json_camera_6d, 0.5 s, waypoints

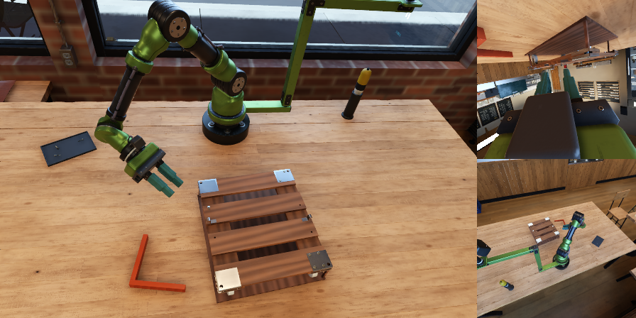R -171 74 816, 74 67 9, 49 -62 62, 28. Camera 778, 8 -67 -74
{"arm": {"position": [-0.171, 0.074, 0.816], "rotation": [-0.470, 0.410, 0.782, 0.488, -0.618, 0.617], "gripper": 0.028}}

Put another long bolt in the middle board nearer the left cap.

{"arm": {"position": [-0.318, 0.019, 0.886], "rotation": [-0.816, 0.362, 0.451, 0.045, -0.738, 0.673], "gripper": 0.028}}
